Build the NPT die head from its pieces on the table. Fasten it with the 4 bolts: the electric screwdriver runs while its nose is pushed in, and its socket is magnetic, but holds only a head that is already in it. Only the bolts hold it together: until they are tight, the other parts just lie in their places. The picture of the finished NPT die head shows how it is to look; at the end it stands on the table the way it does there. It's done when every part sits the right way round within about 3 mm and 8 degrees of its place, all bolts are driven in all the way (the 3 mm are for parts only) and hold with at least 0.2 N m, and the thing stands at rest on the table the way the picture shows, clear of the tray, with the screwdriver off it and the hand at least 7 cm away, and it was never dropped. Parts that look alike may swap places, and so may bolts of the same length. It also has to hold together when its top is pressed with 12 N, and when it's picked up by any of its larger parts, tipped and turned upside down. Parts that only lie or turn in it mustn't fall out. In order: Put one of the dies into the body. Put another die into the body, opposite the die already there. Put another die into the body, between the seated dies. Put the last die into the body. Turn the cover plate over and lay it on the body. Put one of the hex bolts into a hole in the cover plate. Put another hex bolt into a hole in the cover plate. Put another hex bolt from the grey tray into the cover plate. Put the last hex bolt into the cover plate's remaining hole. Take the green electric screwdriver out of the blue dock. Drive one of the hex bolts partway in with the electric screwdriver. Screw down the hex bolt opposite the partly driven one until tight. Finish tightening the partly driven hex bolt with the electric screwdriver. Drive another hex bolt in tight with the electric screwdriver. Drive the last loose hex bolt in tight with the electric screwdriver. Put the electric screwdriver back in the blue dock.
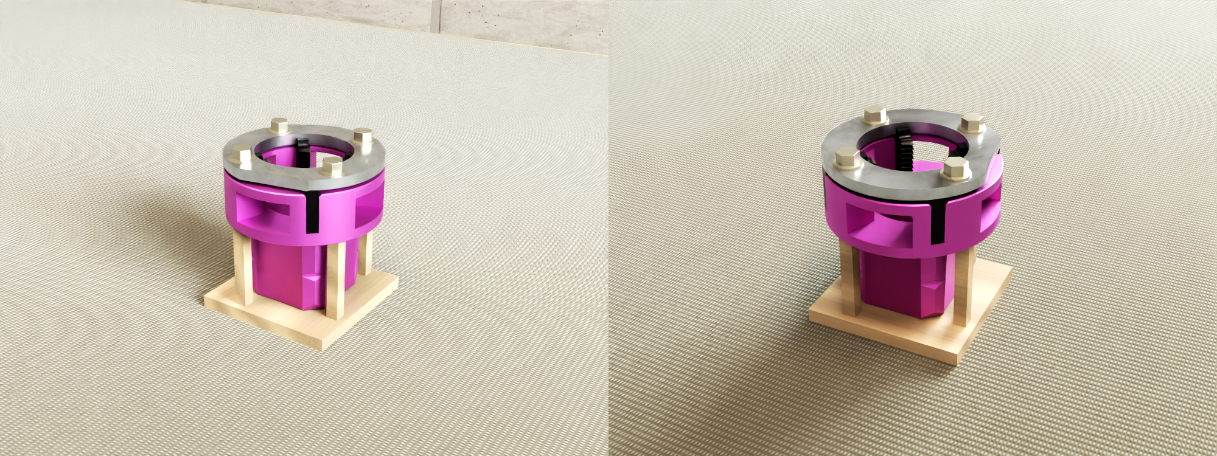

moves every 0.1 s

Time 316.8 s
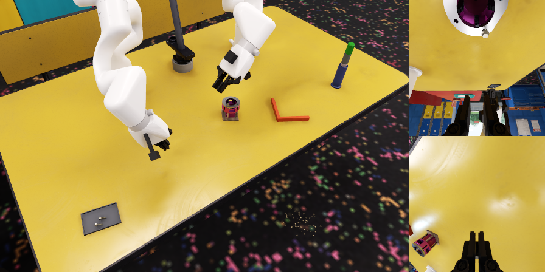C546 R464699434538590521410541485004e421585509 L511680489443571459558499419019e545585603

R534492544518525500500
R535491544519525501500
R535490543519524501500
R534490544520524502500
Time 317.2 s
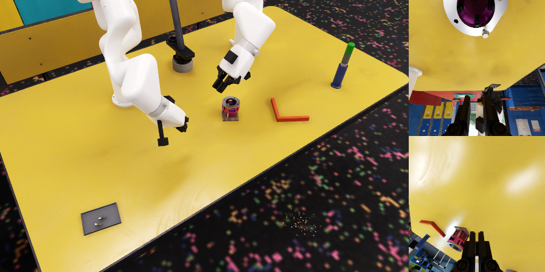C546 R480695454546583530413537533004e415584515 L511680489443571459558499419019e545585603

R533491545521524503500
R533491543521522503500
R534491545521522503500
R531493540520520503500
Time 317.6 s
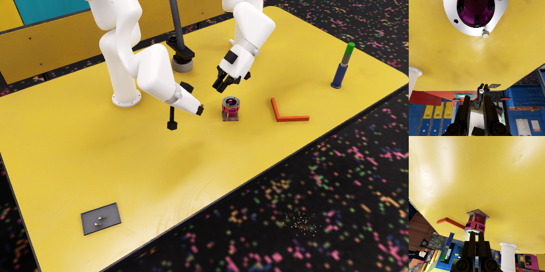C546 R494691472553576537428518567004e411583519 L511680489443571459558499419019e545585603

R527494534517517503500e495500502
R520495525513512503500
R511496514508507502500
R505498506504503500500
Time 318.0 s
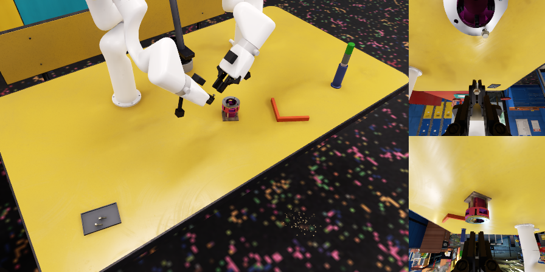C546 R502689483557571541441501581004e410583520 L511680489443571459558499419019e545585603

hold
hold
hold
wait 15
L499501500
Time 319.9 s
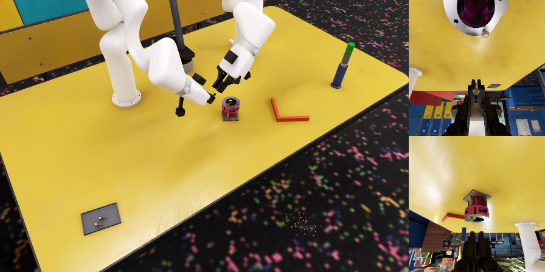C546 R503689484558570541442500581004e410583520 L511680489443571459558499419019e545585603

hold
L497504499501500500500
L495506497
L493508496
